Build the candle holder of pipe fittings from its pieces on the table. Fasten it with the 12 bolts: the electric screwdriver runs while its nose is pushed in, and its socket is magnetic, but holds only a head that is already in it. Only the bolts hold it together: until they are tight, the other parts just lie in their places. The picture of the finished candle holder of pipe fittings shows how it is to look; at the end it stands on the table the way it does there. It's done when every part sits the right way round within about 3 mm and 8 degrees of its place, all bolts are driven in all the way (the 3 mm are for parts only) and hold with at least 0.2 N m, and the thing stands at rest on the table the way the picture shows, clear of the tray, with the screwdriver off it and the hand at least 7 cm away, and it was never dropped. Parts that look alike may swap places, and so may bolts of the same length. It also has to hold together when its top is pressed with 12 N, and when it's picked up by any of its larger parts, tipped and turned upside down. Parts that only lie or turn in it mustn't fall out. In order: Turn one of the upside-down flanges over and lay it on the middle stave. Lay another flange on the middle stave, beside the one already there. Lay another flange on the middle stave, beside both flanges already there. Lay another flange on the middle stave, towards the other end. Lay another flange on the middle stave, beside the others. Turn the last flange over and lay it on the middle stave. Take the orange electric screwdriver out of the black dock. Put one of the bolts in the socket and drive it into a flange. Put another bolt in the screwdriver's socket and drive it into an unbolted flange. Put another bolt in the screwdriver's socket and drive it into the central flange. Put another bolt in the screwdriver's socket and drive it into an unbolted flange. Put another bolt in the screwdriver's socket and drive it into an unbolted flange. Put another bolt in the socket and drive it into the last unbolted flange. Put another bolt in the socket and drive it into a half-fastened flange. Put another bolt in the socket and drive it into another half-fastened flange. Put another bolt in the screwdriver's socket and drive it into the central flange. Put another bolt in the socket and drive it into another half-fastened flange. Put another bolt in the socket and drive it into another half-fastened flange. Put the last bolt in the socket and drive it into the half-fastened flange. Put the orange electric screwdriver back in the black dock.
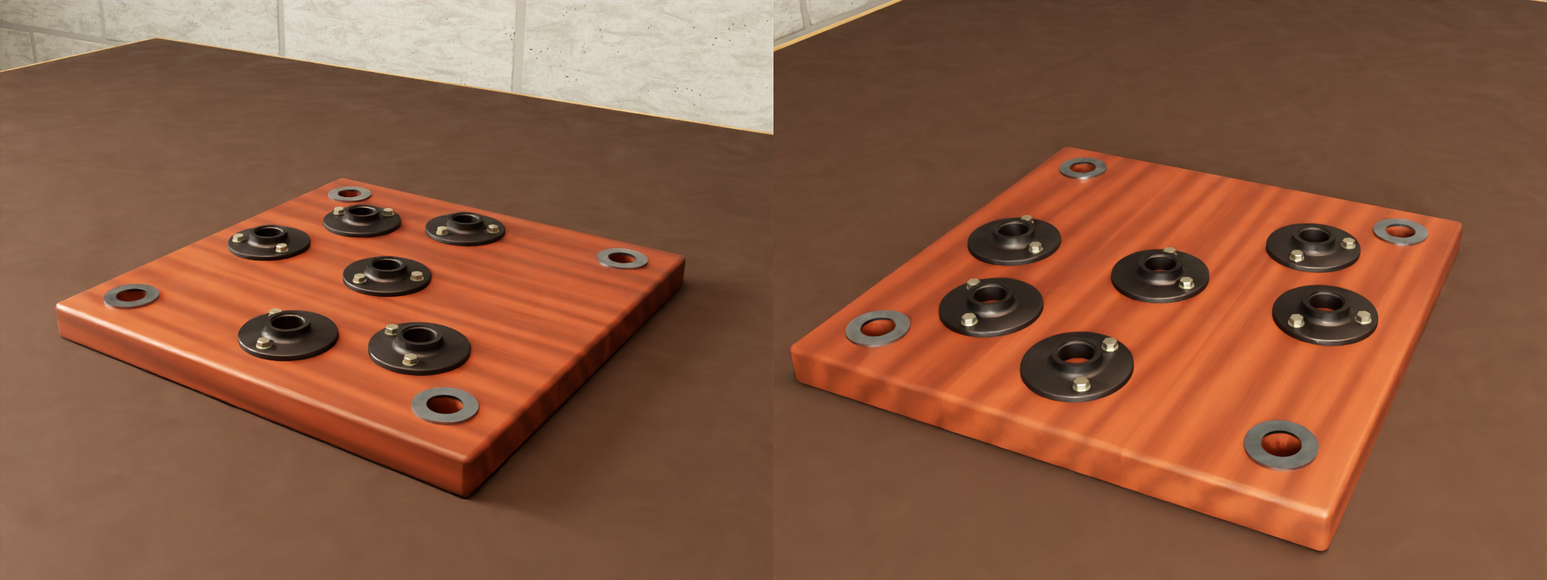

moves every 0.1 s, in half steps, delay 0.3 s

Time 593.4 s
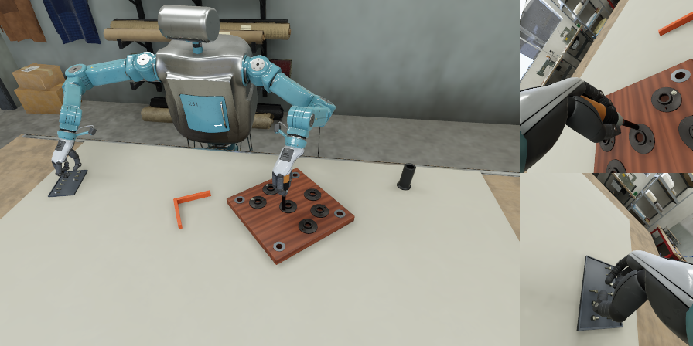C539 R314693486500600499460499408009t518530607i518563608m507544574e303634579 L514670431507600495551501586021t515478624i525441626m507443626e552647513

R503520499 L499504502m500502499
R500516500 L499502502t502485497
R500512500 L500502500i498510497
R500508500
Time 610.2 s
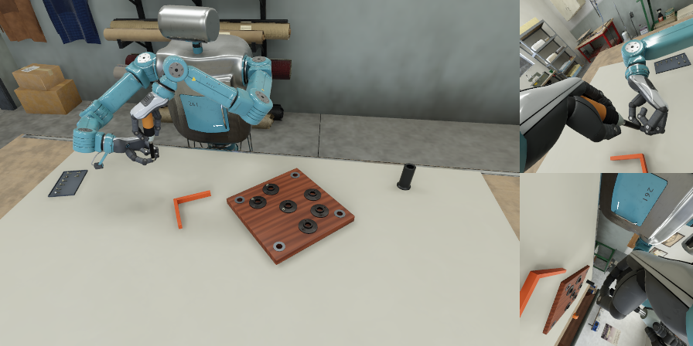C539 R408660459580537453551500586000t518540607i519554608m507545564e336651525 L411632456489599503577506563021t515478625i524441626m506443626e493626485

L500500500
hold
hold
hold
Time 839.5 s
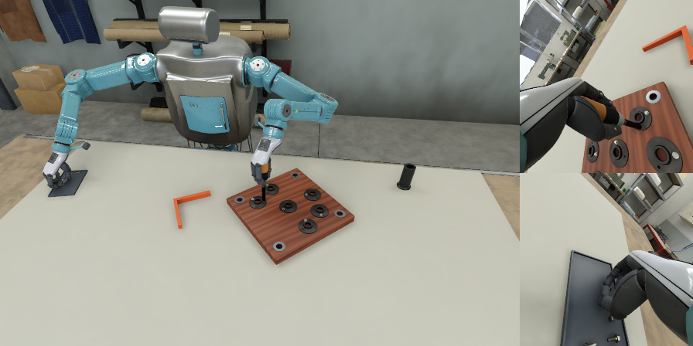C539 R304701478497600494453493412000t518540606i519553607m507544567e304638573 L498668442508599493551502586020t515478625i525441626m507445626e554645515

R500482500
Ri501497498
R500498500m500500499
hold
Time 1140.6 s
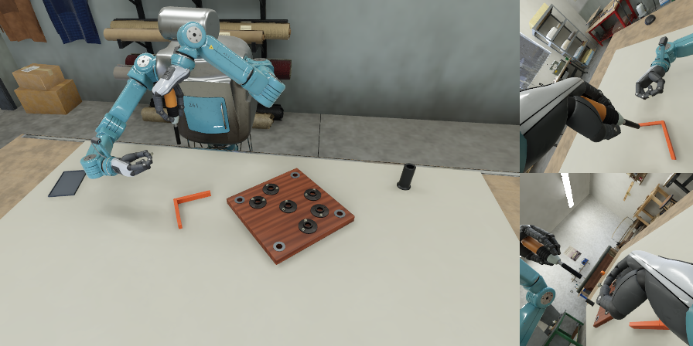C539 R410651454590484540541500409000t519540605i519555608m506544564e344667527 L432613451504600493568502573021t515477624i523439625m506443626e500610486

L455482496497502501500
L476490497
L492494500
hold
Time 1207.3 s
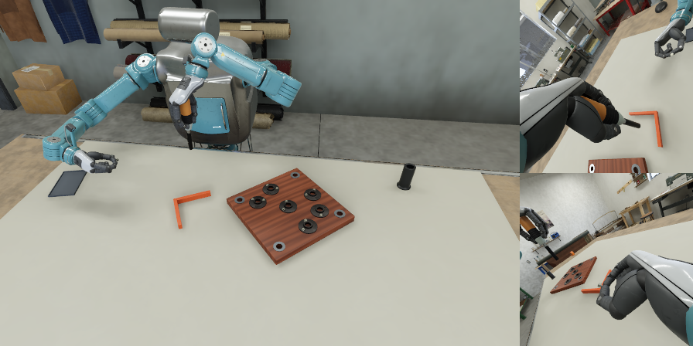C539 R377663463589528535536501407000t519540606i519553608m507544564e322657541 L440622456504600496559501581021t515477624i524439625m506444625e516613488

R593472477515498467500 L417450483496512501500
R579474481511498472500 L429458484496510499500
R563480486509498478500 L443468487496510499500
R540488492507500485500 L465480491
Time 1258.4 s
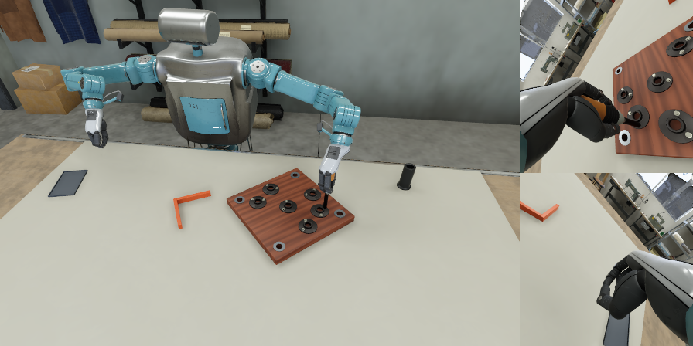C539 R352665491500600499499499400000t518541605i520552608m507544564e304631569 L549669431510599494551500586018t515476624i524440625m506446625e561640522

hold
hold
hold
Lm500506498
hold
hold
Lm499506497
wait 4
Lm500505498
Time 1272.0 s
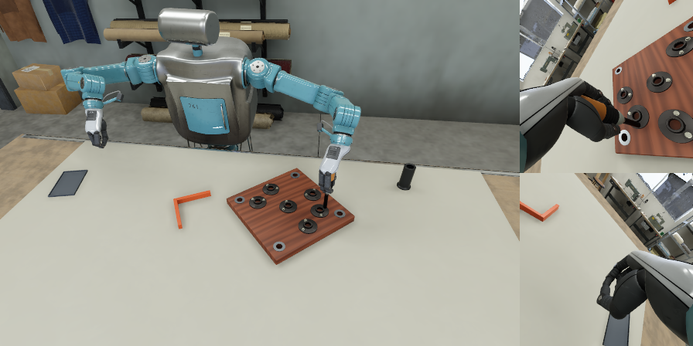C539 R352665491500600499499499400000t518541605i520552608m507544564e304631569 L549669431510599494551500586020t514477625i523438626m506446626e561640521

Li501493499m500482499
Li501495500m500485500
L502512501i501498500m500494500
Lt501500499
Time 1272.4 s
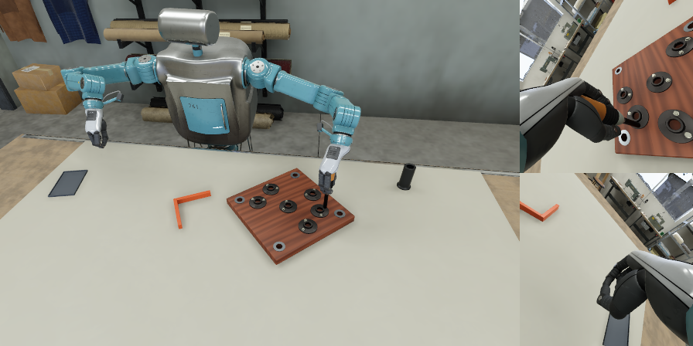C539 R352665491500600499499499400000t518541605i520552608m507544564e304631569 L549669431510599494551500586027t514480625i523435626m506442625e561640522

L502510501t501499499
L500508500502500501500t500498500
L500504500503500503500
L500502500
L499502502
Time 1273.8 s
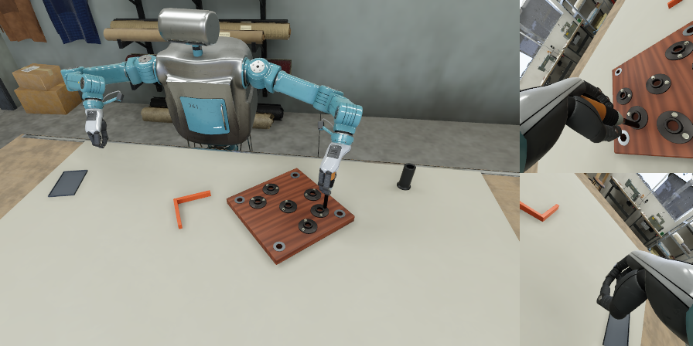C539 R352665491500600499499499400000t518541605i520552608m507544564e304631569 L549668432508600496550499586033t516479624i524432626m506430625e560640521

Li500501499m501504500
Li500500499m500504500
Lm500505500
Lm500505500
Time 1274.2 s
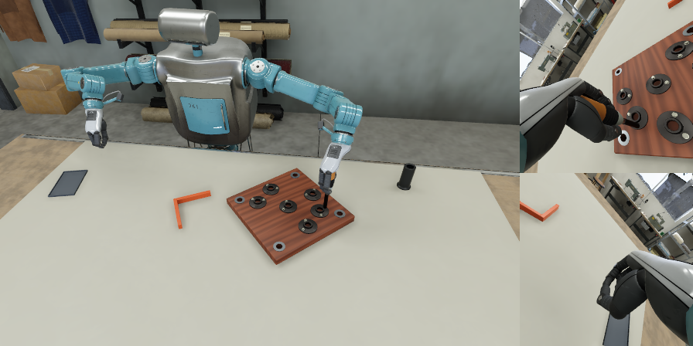C539 R352665491500600499499499400000t518541605i520552608m507544564e304631569 L549668432508600496550499586028t515480624i524438626m506435625e560640521

Lm500505500
Lm500505500
Lt500495499i499502499m500501499
Lt500490499i499504499m500502498
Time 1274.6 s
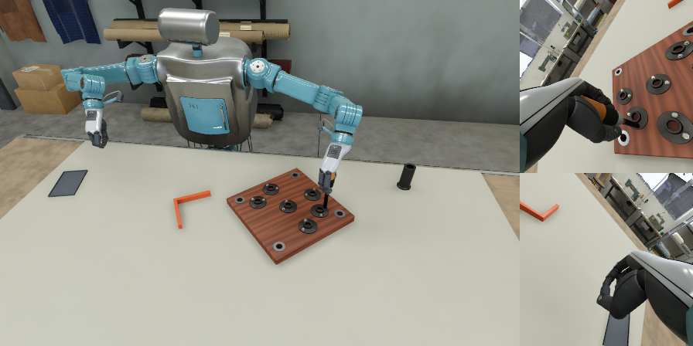C539 R352665491500600499499499400000t518541605i520552608m507544564e304631569 L549668432508600496550500586026t515480624i524437625m507441625e560640521

Lt500487498i499505499m499503497
Lt501490498m499504498
Lt501490498i499506499m499506498
hold
Li499506498
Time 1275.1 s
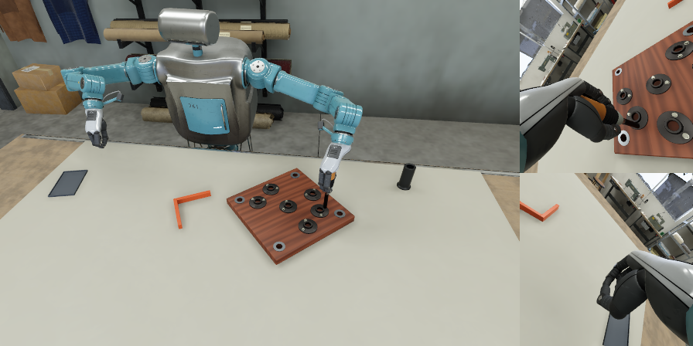C539 R352665491500600499499499400000t518541605i520552608m507544564e304631569 L549668432508600496550500586022t515477624i524438625m507442625e560640521

Lm500505498
hold
hold
hold
Lt500490498
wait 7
L500502500
L500500500
L500494500
L499486502
L503472503500498500500
L507456504500494500500
L518444508500486500500
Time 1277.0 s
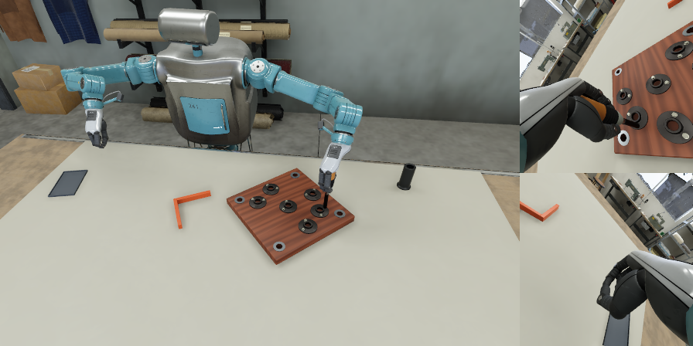C539 R352665491500600499499499400000t518541605i520552608m507544564e304631569 L549668432508600496551499586022t515477624i524438625m506442625e560640521

L531434514500476500500
L548430521500466500500
L561436525500458500500
L574454531500454500500
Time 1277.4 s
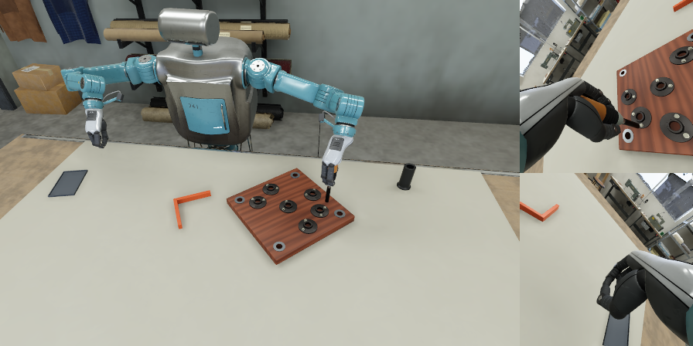C539 R352665491500600499499499400000t518541605i520552608m507544564e304631569 L551660433508600497546499589022t515477624i524438625m506442625e560638520

L584472539500454500500
L594486542500454500500
L598494541500454500500
L600496544500454500500
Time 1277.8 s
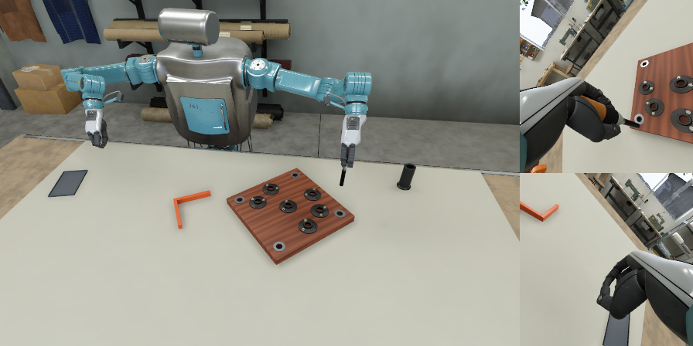C539 R352665491500600499499499400000t518541605i520552608m507544564e304631569 L564648438509600499518499598022t515477624i524438625m506442625e563633524

L600496544501454498500
L600498544501454498500
L600500544500454500500
L600498544500454500500
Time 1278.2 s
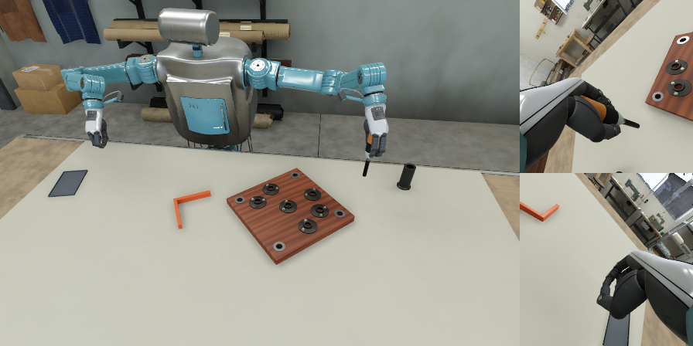C539 R352665491500600499499499400000t518541605i520552608m507544564e304631569 L584646447508600502484499599022t515477624i524438625m506442625e567629533

L598498543501454498500
L594498540501456498500
L585498535501458498500
L565502527501468498500
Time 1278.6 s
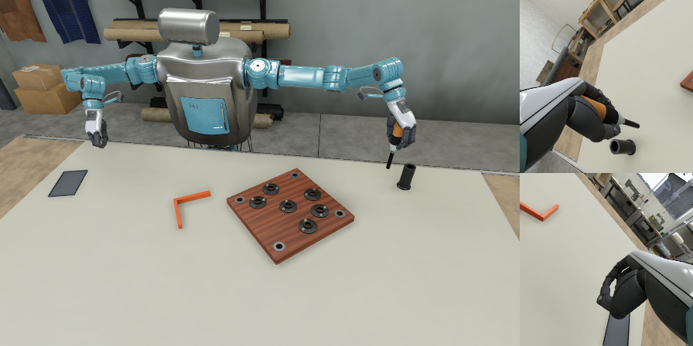C539 R352665491500600499499499400000t518541605i520552608m507544564e304631569 L606646456506600505451499587022t515477624i524438625m506443625e568627536

L544504520501478498500
L524504510501488498500
L510502503
hold
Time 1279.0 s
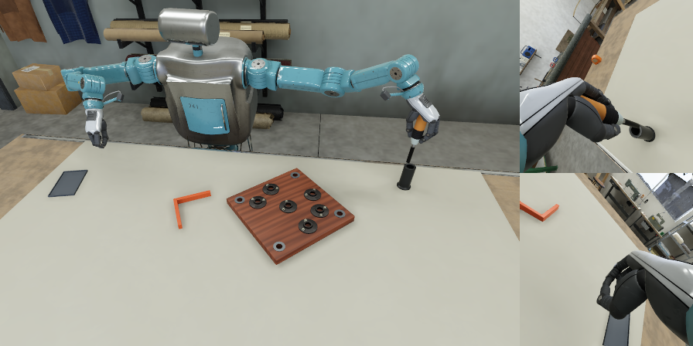C539 R352665491500600499499499400000t518541605i520552608m507544564e304631569 L624646463505600506428499569021t515477624i524438625m506443625e566627530

hold
hold
hold
hold
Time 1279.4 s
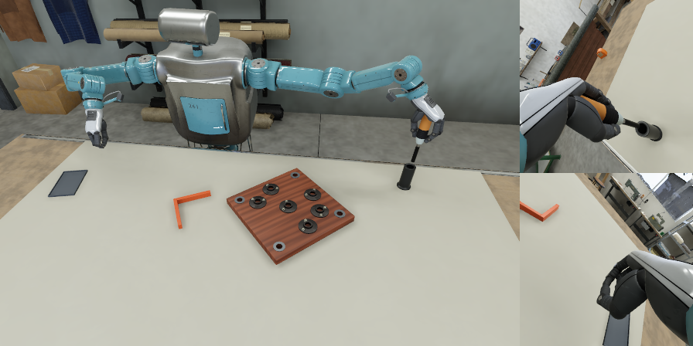C539 R352665491500600499499499400000t518541605i520552608m507544564e304631569 L628647465505600507424499565021t515477624i524438625m506443625e566627529

hold
hold
hold
hold
hold
hold
hold
Lt500490498
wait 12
L497502501
L497504501
L499510504
L499516504
L497522503
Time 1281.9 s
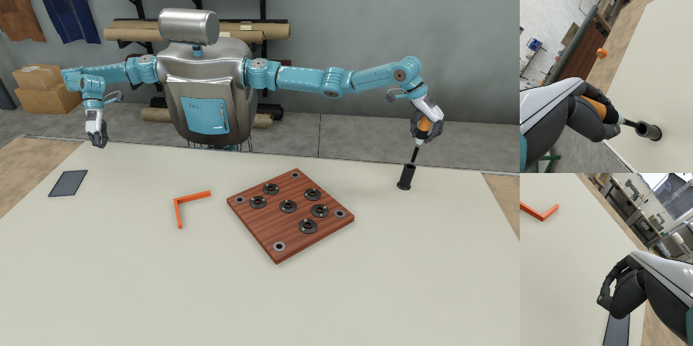C539 R352665491500600499499499400000t518541605i520552608m507544564e304631569 L627647465505600507424499565021t515477624i524438625m506443625e566627529

L497526503500500500500
L499532504
L499538502
L500548500500500500500
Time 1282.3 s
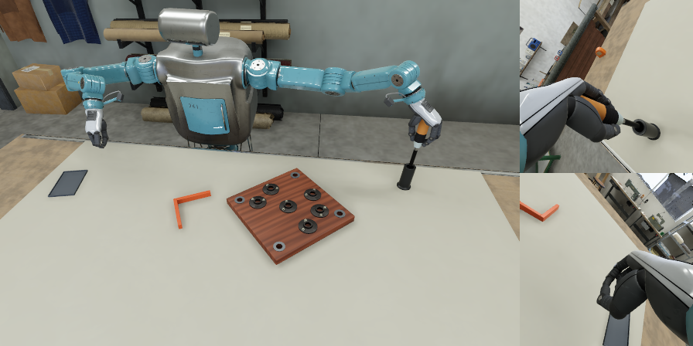C539 R352665491500600499499499400000t518541605i520552608m507544564e304631569 L627652465505600507424500565021t515477624i524438625m506443625e567628533

L500554500
L499554502
L499550502
L500534500
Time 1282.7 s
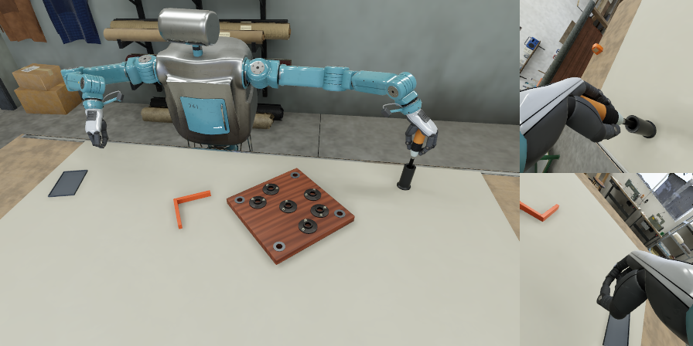C539 R352665491500600499499499400000t518541605i520552608m507544564e304631569 L627661465506600508424499565021t515477624i524438625m506443625e569627538

L499518497
L498506499
hold
L500498500
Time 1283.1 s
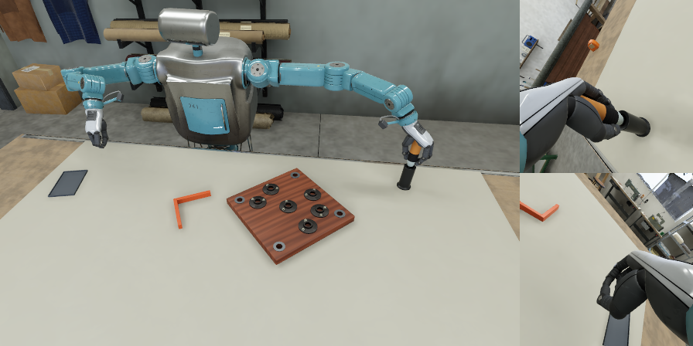C539 R352665491500600499499499400000t518541605i520552608m507544564e304631569 L627671465505600507424499565021t515477624i524438625m506443625e570625541

hold
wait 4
L500502500
L499504502
L499506502
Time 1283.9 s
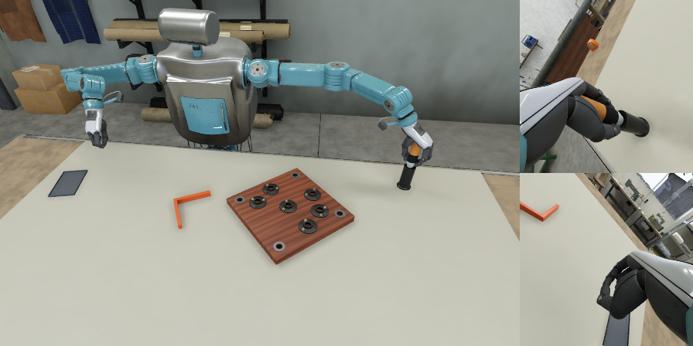C539 R352665491500600499499499400000t518541605i520552608m507544564e304631569 L627672465505600507424499565021t515477624i524438625m506443625e570625541

L499506502
L500506500
L500506500
L500508500
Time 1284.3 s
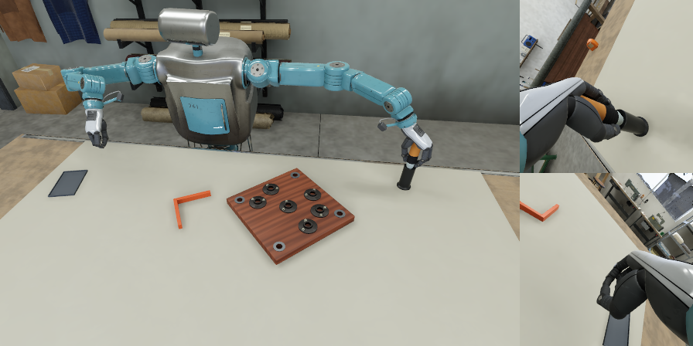C539 R352665491500600499499499400000t518541605i520552608m507544564e304631569 L627673465505600507424499565021t515477624i524438625m506443625e570625541

L499508502
L500496500
L497496501
hold
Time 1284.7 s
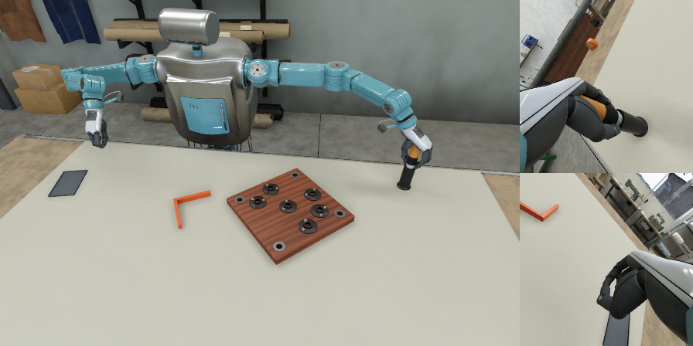C539 R352665491500600499499499400000t518541605i520552608m507544564e304631569 L627674465506600507424500565021t515476624i524438625m506443625e570626541

hold
L500498500
hold
hold
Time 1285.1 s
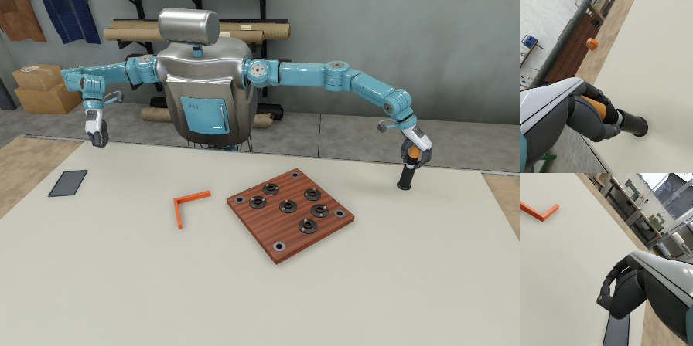C539 R352665491500600499499499400000t518541605i520552608m507544564e304631569 L627674465506600507424500565021t515476624i524438625m506442625e570625541

hold
Lt500493499i500504499m500504498
L497500501t500498500i500501500m500501500
Lt500501500i500499500m500499500
Lt500501500i500499500m500499500
Lt500502500i500498500m500498500
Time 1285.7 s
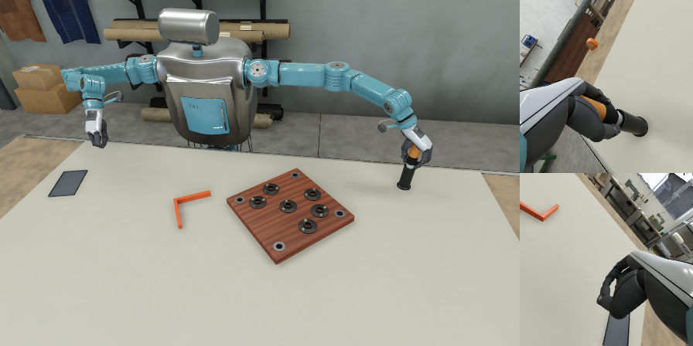C539 R352665491500600499499499400000t518541605i520552608m507544564e304631569 L627674465505600507424499565022t515476624i524438625m506442625e570626541

Lt500503500i500498500m500498500
Lt500506500i499493500m500493500
Lt500510500i500488500m500482499
Lt500514500i500484500m500476499
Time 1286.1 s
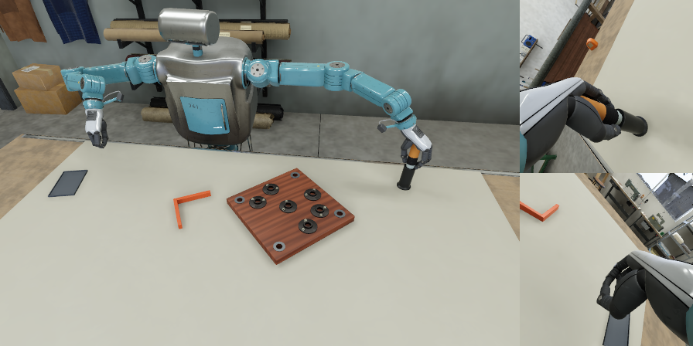C539 R352665491500600499499499400000t518541605i520552608m507544564e304631569 L627674465505600507424499565026t515478624i524435626m506440626e570625541

Lt500512500i500485500
Lt500507500m500490500
Lt501501500
Lt501498500
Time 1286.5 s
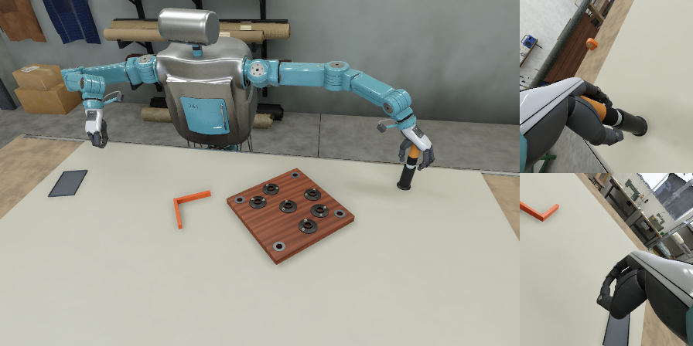C539 R352665491500600499499499400000t518541605i520552608m507544564e304631569 L627674465505600507424499565054t515489624i524421626m506420625e570625541

hold
L500498500t500499500
L500496500
L500492500
L502480501
L502464501
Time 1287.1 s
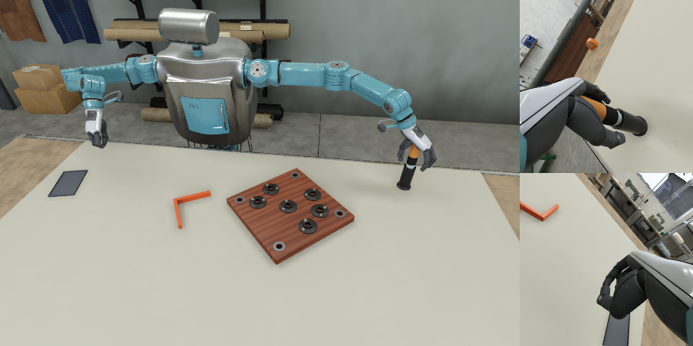C539 R352665491500600499499499400000t518541605i520552608m507544564e304631569 L627674465505600507424499565062t515492624i524415626m506414625e570625541

L500444500
L501426498
L501412498
L500408500
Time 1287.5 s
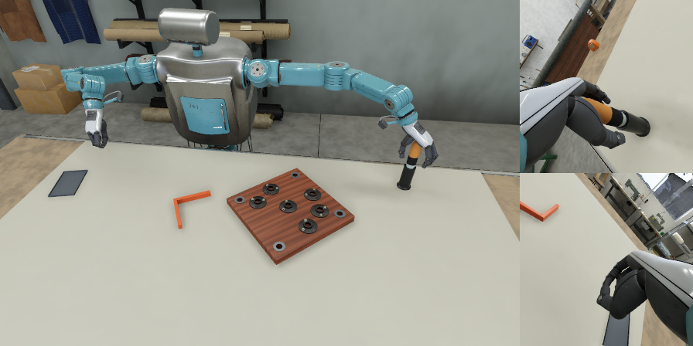C539 R352665491500600499499499400000t518541605i520552608m507544564e304631569 L627669466505600507424499565063t515492624i524415626m506414625e570625541

L500414500
L500428500
L500452500
L500474500
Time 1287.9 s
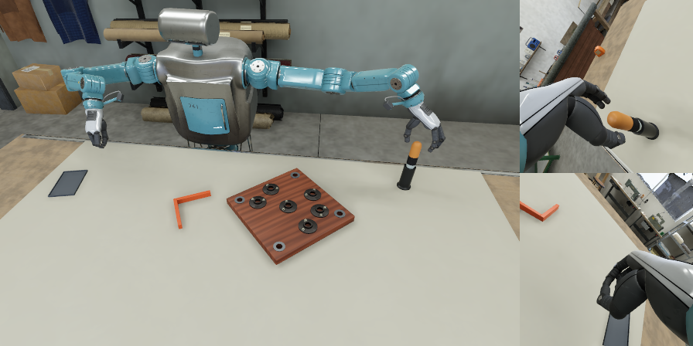C539 R352665491500600499499499400000t518541605i520552608m507544564e304631569 L627651465505600507424500565063t515492624i524415626m506414625e567628533

L500490500
hold
hold
hold
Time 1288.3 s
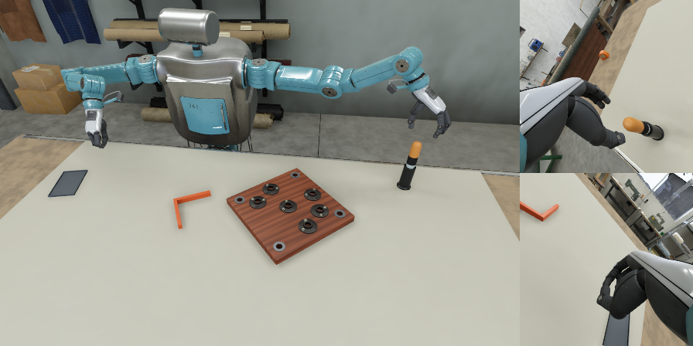C539 R352665491500600499499499400000t518541605i520552608m507544564e304631569 L627640466505600507424499565063t515492624i524415626m506414625e564625525

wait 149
Rt499500501i500499500m500500501
Rt497489506i498510505m500499504
Rt496476510i496525508m499499507
Rt497473508i496531507m499499508
Rt498481504i497523504m500500506
Rt499488501
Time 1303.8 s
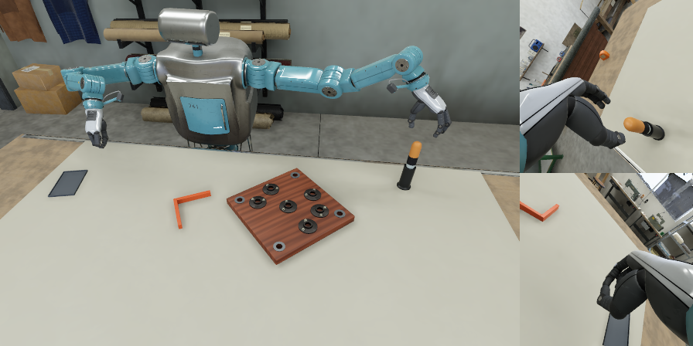C539 R352665491500600499499499400000t518539607i519554609m507544565e304631569 L627640465506600507424500565063t515492624i524415626m506414625e564624525

hold
Rm500500501
hold
Rt501499500
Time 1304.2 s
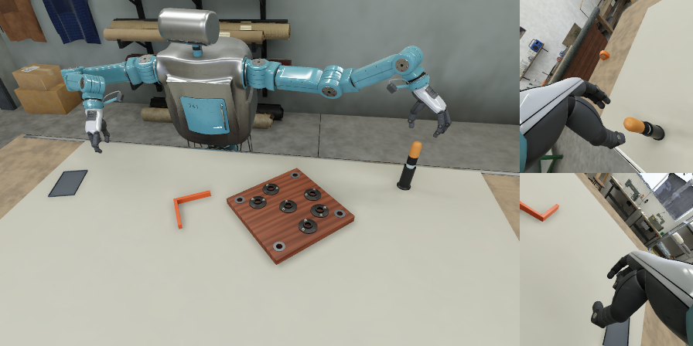C539 R352665491500600499499499400035t514513615i515584616m506543574e304631569 L627640466506600507424500565063t515492624i524415626m506414625e564624525

hold
Rt501500500
hold
hold
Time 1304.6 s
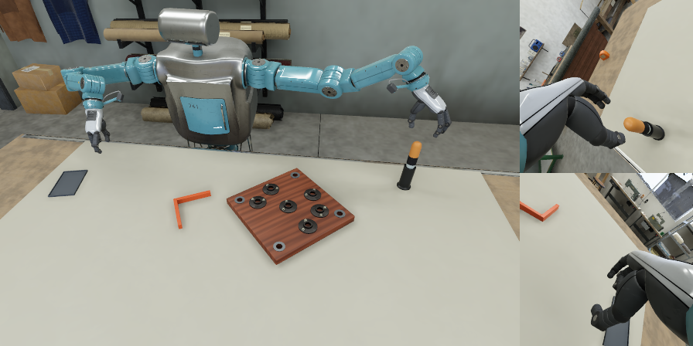C539 R352665491500600499499499400039t514510615i515584616m506543574e304631569 L627640465506600507424500565063t515492624i524415626m506414625e564624525

hold
hold
hold
hold
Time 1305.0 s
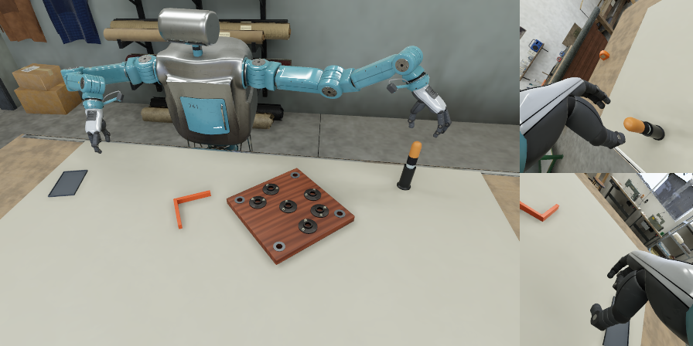C539 R352665491500600499499499400039t515510615i515584616m506543574e304631569 L627640465506600507424500565063t515492624i524415626m506414625e564624525

hold
hold
hold
hold
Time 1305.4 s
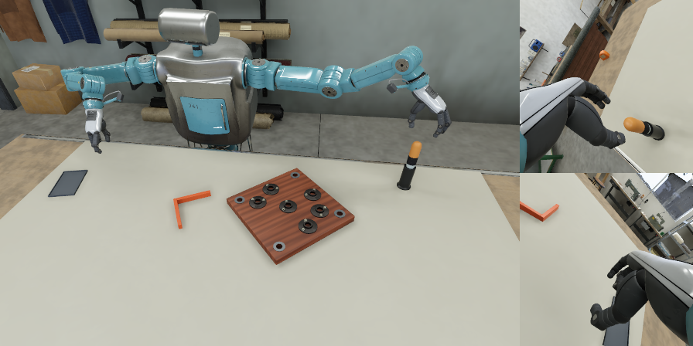C539 R352665491500600499499499400039t515510615i515584616m506543574e304631569 L627640465506600507424500565063t515492624i524415626m506414625e564624525

done
